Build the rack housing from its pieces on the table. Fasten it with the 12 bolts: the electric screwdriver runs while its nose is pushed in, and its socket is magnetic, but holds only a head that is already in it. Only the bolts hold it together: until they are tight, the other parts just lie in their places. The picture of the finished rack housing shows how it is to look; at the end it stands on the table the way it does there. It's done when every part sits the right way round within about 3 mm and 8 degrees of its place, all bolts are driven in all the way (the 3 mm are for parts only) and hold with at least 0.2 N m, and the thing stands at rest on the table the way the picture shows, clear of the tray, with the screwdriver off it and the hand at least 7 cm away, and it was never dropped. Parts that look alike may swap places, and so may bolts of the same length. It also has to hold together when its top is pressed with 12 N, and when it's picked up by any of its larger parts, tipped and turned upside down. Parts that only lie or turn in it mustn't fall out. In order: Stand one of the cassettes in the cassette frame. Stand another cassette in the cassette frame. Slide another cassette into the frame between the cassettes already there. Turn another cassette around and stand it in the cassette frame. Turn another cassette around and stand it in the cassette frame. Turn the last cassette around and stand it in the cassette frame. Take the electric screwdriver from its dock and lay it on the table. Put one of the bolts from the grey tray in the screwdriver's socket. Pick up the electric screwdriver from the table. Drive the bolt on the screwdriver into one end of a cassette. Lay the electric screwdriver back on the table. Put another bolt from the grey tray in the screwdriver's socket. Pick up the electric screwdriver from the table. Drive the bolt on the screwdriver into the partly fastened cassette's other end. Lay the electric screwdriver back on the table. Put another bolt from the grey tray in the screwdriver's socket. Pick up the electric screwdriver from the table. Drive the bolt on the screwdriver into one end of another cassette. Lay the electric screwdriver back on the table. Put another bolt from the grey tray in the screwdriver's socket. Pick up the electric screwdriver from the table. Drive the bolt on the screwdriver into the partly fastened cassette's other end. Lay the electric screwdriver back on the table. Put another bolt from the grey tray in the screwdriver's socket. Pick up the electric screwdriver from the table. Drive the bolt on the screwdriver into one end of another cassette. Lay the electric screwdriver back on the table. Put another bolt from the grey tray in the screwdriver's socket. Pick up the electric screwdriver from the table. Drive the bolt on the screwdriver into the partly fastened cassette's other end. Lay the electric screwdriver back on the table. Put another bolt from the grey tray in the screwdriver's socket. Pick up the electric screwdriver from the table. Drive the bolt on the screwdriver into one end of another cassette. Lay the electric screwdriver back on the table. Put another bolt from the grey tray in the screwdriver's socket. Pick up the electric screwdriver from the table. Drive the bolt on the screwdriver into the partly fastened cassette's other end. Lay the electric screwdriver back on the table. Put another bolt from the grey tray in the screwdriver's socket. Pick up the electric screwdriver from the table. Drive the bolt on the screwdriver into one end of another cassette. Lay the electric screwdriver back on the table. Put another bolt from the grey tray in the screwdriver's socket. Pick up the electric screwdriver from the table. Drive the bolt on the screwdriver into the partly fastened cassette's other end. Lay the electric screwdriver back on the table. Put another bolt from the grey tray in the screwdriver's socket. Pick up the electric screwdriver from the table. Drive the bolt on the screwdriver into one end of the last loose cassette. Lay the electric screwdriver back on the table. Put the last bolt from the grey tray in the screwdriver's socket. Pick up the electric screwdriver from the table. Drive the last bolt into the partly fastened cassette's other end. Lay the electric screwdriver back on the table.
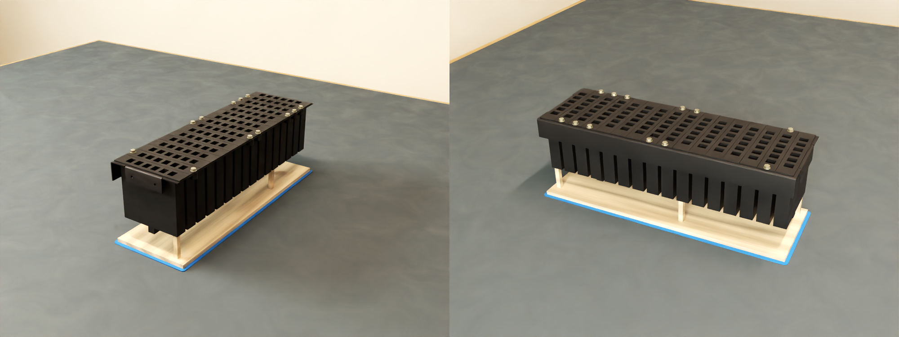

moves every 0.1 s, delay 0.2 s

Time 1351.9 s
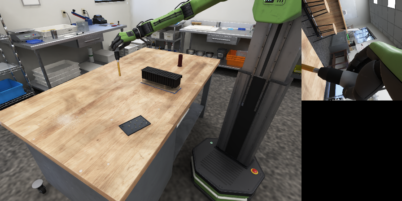C533 R447569504426566511454461420026t515525624i524567625m507566625r490543556e558523544

R499500519500503498500
R500500510
R500499503
Rt505528491m499491497
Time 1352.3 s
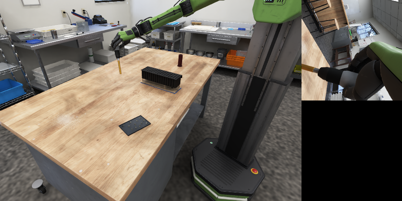C533 R446570514429569515449464422026t515525624i524567625m507566625r490543556e556518546

hold
hold
Rt504528490
hold
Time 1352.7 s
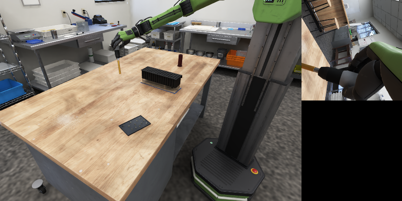C533 R446570514429569515449464422026t516525624i524567625m506565625r490543556e556518546

hold
hold
hold
hold
Rt503528491
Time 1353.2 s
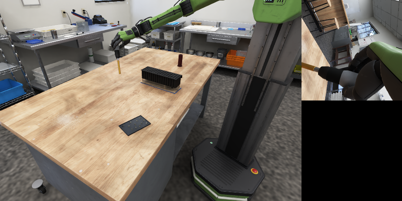C533 R446570514429569515449464422026t516525624i524567625m506565625r490543556e557518546

hold
hold
R501502500
R501509500m500492497e500510500
R501517500e499518501
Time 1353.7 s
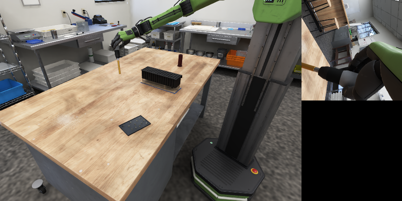C533 R446570514429569515449464422026t516525624i524567625m506565625r490543556e557518546

R500524500e499524501
R499527500t503528490e499528501
R500528499e498529502
R500528499e498528503
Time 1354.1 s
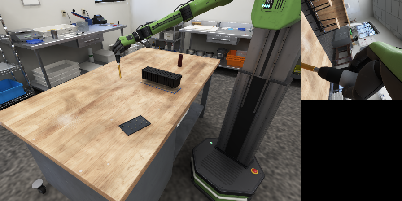C533 R446579514429568515449464422026t516525624i524567625m506565625r490543556e557525546

R500524499e497525504
R499518499e496519505
R499511499e496511506
hold
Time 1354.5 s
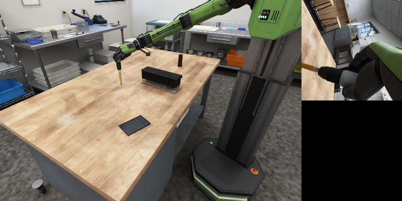C533 R446591514428568515449463422026t516525624i524567625m506565625r490543556e557538545

hold
hold
hold
Rt502528490
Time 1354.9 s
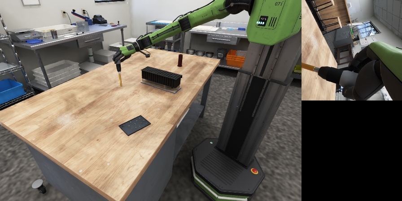C533 R446593514429568515449464422026t516525624i524567625m506565625r490543556e557541546

hold
hold
R501501500498502499500
R500505500495505498500
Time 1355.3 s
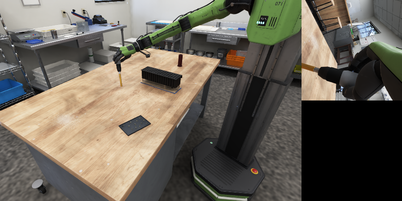C533 R446593514429568515449464422026t515525624i524567625m506565625r490543556e557541546

R500510500491509496500
R500517500487513495500
R500520498485516494500
R502522495484516493500
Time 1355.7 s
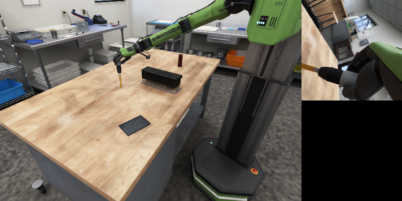C533 R446596514433573515440459432026t515525624i524567625m506565625r490543556e557544544

R504521493484516493500
R504522491484516493500
R504523488484515493500
R505525485484515493500
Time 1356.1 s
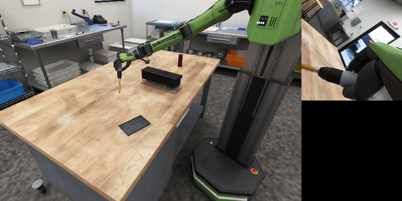C533 R447607512444582511422453459026t515525624i524567625m506565625r490543556e559553539

R506524483484515492500
R506522480484515492500
R506521477484515492500
R506520473484515492500
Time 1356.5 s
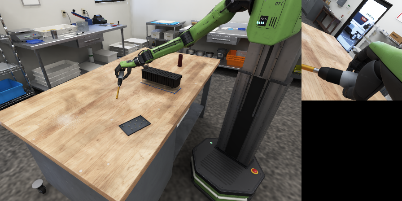C533 R449618505455589501411456490026t515525624i524567625m506565625r490543556e559562530

R507520471484515492500
R509521468484514492500t504528490
R511521465484514491500
R513519463484515490500
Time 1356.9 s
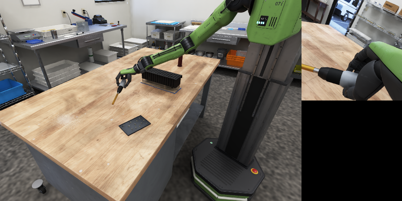C533 R452627493465593488407468520026t515525624i524567625m506565625r490543556e559569519

R513515463485514491500
R512511466488511492500
R510508471491509494500
R508508478493506495500
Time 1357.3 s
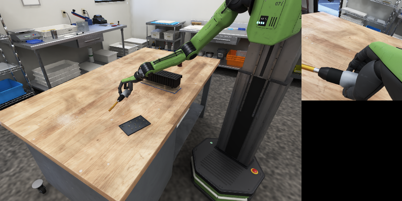C533 R457635477474593473411488544026t515525624i524567625m506565625r490543556e559574507

R506510486495503497500
R503511494
R501511498i497482494
R501511500499500500500
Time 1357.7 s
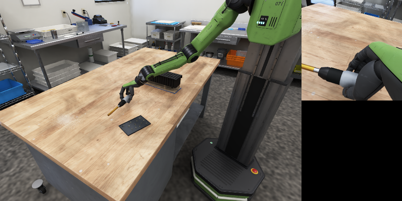C533 R460640469478591466414498552026t515525624i524567625m506565625r490543556e559576500

R502511501
R501509500500500500500
R500507499500499500500
R500505499t504528491
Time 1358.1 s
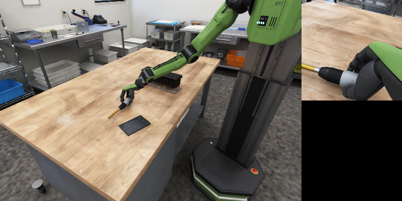C533 R460645469479591465414500551026t515525624i523567625m506565625r490543556e558576498

R500502500500500500500
hold
R501499500
hold
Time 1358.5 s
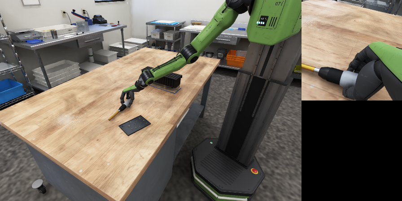C533 R460647469479591465414500551026t515525624i523567625m506565625r490543556e557576496

hold
R500499500
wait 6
Rt502515497i499491498m500496499
Rt500499500i500499500m500499500
Rt500499500i500501500m500501500
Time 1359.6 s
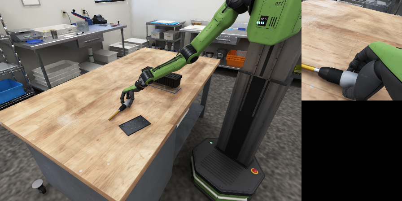C533 R460647469479591465414500551026t515525624i523567625m506565625r490543556e557576496

Rt500498500i500503500m500503500
Rt500498500i500504500m500504500
Rt501497500i500505500m500506500r500499502
Rt501498500i500502500r500499505
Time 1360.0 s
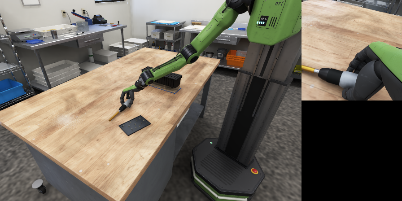C533 R460647469479591465414500551031t514522625i523569626m506567626r490543556e557576496

Rt501500500m500502500r500499505
Rt500498500i500502500m500503500r500499506
R500499500r500499505
R500498500t500496500i500505500m500505500r500499504
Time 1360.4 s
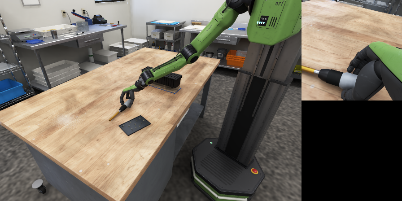C533 R460646469479591465414500551038t515519625i523573626m506573626r490542560e557576496

R501497500
R501495500t500496500i500505500m500505500
R500492500501501500500
R500488500
